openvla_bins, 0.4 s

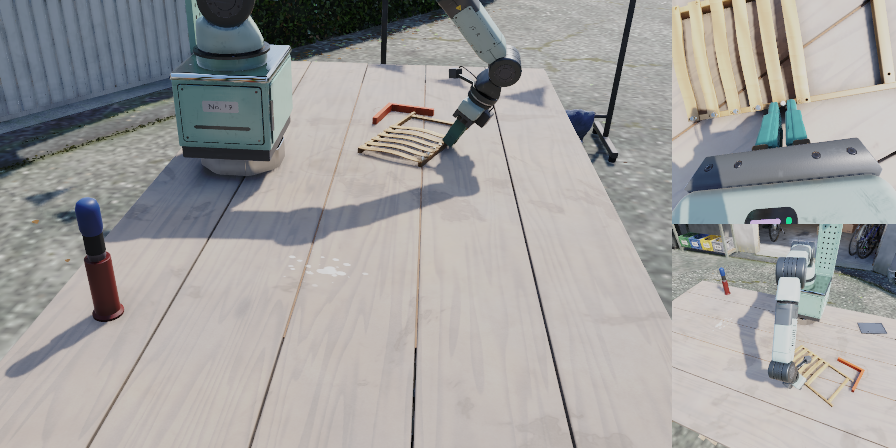R 280 -208 1636, -42 64 64, 52 -41 75, 11. Camera 634, 0 -88 -48

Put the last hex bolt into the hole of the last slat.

124 114 125 128 122 121 30
